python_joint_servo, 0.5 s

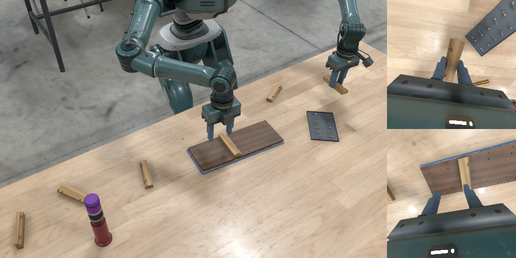R joints 71 46 -73 83 -104 92 -139, 529 -281 98, 1 0 -100, 11 99 0, 56. L joints 90 39 -102 79 -88 78 33, 545 234 98, 1 -1 -100, -11 -99 1, 27. Torso joints 354. Base. Camera 1198 -818 949, -60 39 -70, 54 84 1
right.servo_j([1.246, 0.796, -1.271, 1.442, -1.807, 1.599, -2.420])
right.gripper.move(0.056)
left.servo_j([1.570, 0.678, -1.774, 1.372, -1.528, 1.368, 0.575])
left.gripper.move(0.027)
torso.move(0.354)
base.move(0.000, 0.000, 0.000)

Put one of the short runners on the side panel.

left.gripper.move(0.000)
base.move(0.000, -0.068, 0.000)
